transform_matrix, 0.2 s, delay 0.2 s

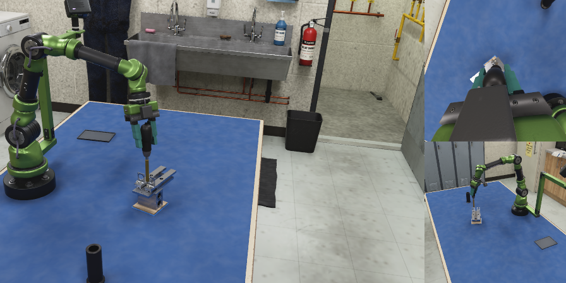R 441 -58 262, 22 -22 -95, -74 -67 -2, 40. Camera 770 -1210 832, -10 90 -42, 99 14 6
matrix: 0.635 -0.742 0.217 0.441 -0.709 -0.671 -0.217 -0.058 0.306 -0.016 -0.952 0.262; gripper: 0.040

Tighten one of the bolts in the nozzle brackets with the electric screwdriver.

matrix: 0.638 -0.741 0.209 0.442 -0.704 -0.672 -0.231 -0.050 0.312 0.001 -0.950 0.250; gripper: 0.000
